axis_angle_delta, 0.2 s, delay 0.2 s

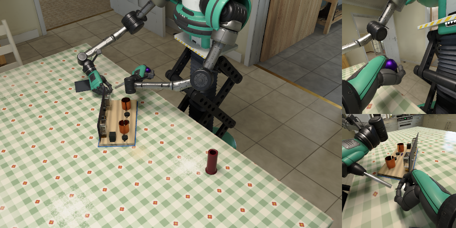R 435 -161 25, -58 33 -74, 50 86 0, 0, tips 18 38 106, 20 51 108, 7 44 68, -10 41 61, -21 40 55. L 243 -85 86, -68 -18 -71, 32 80 -51, 0, tips 35 -64 102, 20 -38 69, 5 -36 68, -9 -32 64, -22 -30 62. Base. Camera 989 1219 1069, -43 -64 -63, -83 56 -1

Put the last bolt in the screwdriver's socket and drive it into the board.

right position: 0.0 0.0 0.0; thumb: 0.1 0.4 -0.2; index: 0.0 -0.5 -0.3; middle: 0.0 0.0 -0.4; ring: -0.1 0.1 -0.4; little: 0.0 0.1 -0.2
left position: 0.7 -0.3 -0.7; thumb: -0.1 -0.1 0.0; index: 0.1 -0.8 -1.3; middle: 0.0 -0.7 -1.1; ring: -0.2 -1.0 -0.8; little: 0.0 -0.9 -1.4
